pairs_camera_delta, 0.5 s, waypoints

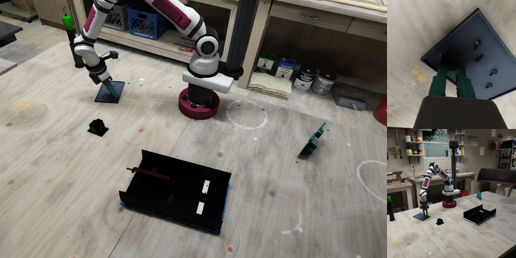R -334 -147 1014, 14 53 84, -66 -58 48, 13. Camera 1432, 8 -69 -72

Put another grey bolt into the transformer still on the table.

position x=+0 y=+0 z=+0 rotation rx=+0.0 ry=+0.2 rz=+0.2 grip=-13
